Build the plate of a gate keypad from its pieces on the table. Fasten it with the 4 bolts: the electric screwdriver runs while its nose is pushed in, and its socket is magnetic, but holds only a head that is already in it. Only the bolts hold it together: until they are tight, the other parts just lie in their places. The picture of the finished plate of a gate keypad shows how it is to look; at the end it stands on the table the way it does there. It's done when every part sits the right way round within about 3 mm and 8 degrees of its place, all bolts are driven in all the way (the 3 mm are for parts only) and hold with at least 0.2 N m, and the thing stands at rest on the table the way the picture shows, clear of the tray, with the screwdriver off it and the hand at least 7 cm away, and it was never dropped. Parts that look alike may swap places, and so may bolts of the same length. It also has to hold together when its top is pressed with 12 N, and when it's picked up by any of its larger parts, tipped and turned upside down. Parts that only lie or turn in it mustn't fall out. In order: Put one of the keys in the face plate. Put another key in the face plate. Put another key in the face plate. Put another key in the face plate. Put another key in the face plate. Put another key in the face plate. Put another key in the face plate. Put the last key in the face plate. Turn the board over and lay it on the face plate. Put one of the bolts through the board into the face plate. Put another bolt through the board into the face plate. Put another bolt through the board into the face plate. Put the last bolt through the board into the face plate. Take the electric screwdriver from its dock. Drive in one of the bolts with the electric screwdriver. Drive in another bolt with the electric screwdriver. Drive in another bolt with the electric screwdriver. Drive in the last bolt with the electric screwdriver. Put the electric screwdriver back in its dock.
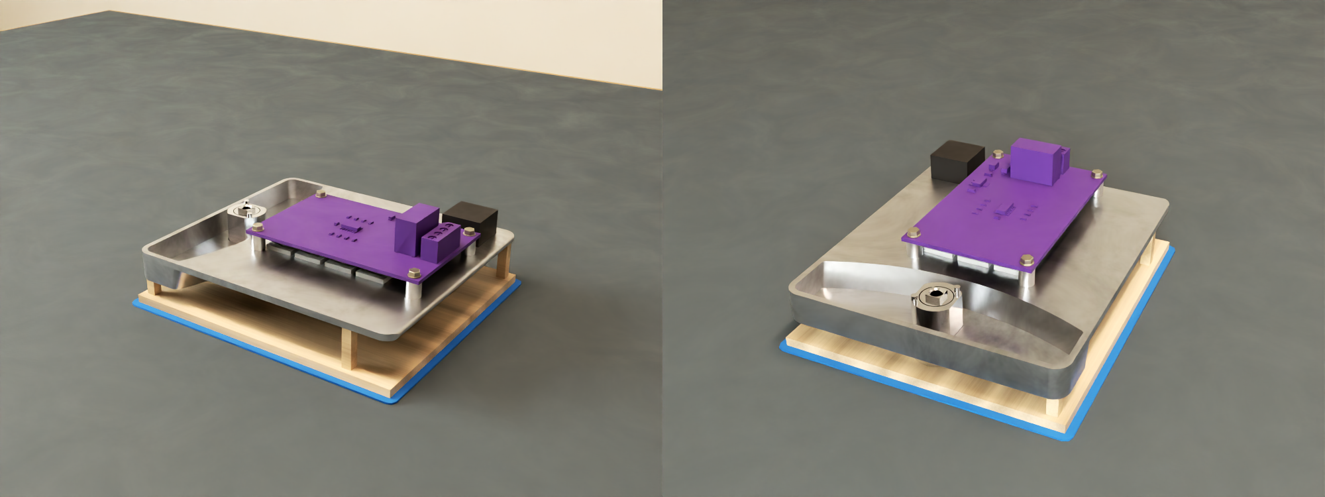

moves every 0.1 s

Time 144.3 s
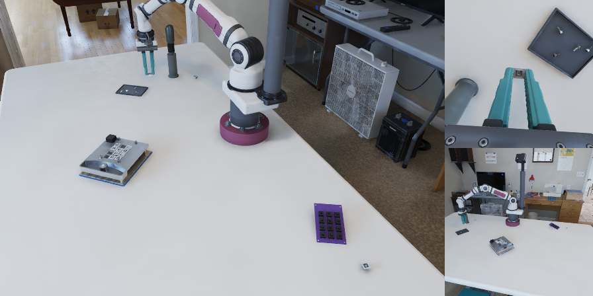C534 R423660616498600499403498475016

R501494446499489500500
R499497446499488501500
R498498447499487501500
R498498446499487501500
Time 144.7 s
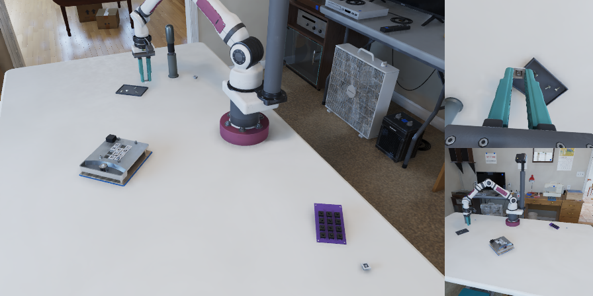C534 R423658595497600499409497459016

R499497443499487501500
R500498442499486502500
R500499442498486502500
R499500443498485501500
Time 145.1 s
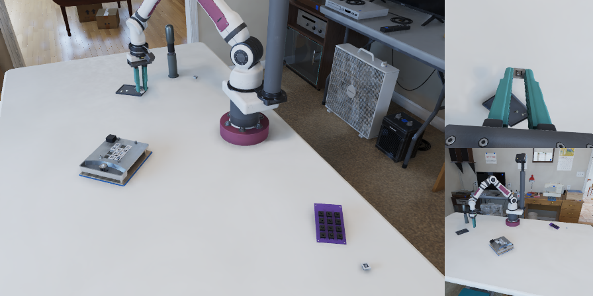C534 R423657572494600499418495443016

R499499443499485501500
R500498443499485502500
R500496443499486502500
R500496443499486502500
